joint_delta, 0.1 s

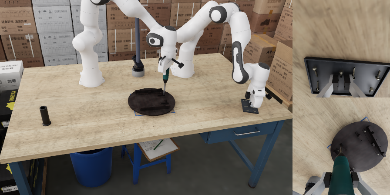R joints 53 9 4 127 -1 44 9, 360 95 205, 0 0 -100, 74 -67 0, 36. L joints -27 36 -2 119 2 25 -141, 565 638 17, 0 0 -100, 93 -36 0, 10. Camera 1710 -426 961, -80 23 -56, 26 97 4

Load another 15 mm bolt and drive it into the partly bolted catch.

R500502499503498493502490 L500499500500500501500500
